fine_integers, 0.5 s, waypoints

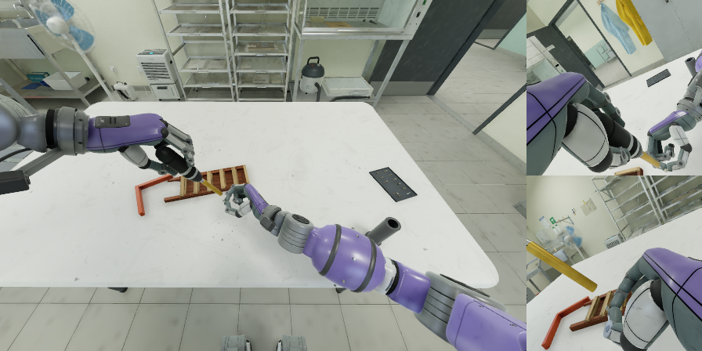R 433 112 869, 5 92 -39, 99 1 14, 0, tips 17 38 107, 19 51 107, 7 44 70, -10 41 62. L 407 164 1054, 18 -33 -93, -45 81 -37, 22, tips 15 -24 124, 24 -62 125, 5 -61 125, -10 -43 56. Base. Head 0 50. Camera 164 0 1308, 64 0 -77, 0 -100 0
43298,11229,86916,-14465,-16017,-11184,0,1742,3801,10657,1946,5068,10728,660,4385,7001,-997,4109,6167,40705,16412,105438,-7501,28993,-5616,2195,1478,-2447,12440,2415,-6213,12476,518,-6073,12518,-976,-4306,5564,0,0,0,0,8732

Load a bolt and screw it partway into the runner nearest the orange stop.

42921,11441,87522,-14725,-17098,-9795,0,1750,3937,10599,1969,4892,10644,657,4393,7021,-998,4144,6172,40715,16131,104677,-7548,29020,-5601,740,1585,-4674,11842,2254,-5322,12177,518,-4984,11986,-975,-4313,5566,-2,2,0,0,8724
